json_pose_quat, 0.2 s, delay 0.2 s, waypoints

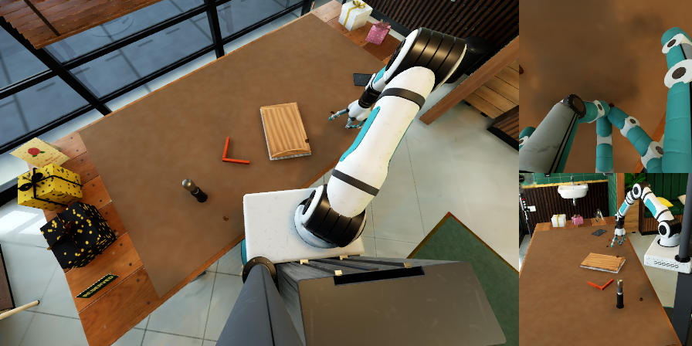R 548 -335 35, 0 0 -100, -99 16 0, 1, tips 0 -6 144, 92 -30 144, 6 7 144, -7 7 144, -94 -31 143. Base. Camera 0 179 836, 38 -4 -93, -10 -100 0
{"arm": {"position": [0.548, -0.335, 0.035], "rotation": [0.000, -0.649, 0.761, 0.003], "gripper": 0.001, "thumb": [0.000, -0.006, 0.144], "index": [0.092, -0.030, 0.144], "middle": [0.006, 0.007, 0.144], "ring": [-0.007, 0.007, 0.144], "little": [-0.094, -0.031, 0.143]}, "base": [0.000, 0.000, 0.000]}

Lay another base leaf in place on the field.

{"arm": {"position": [0.549, -0.335, 0.038], "rotation": [0.000, -0.649, 0.761, 0.004], "gripper": 0.000, "thumb": [0.000, -0.003, 0.142], "index": [0.090, -0.029, 0.145], "middle": [0.003, 0.004, 0.142], "ring": [-0.003, 0.004, 0.142], "little": [-0.091, -0.030, 0.144]}}
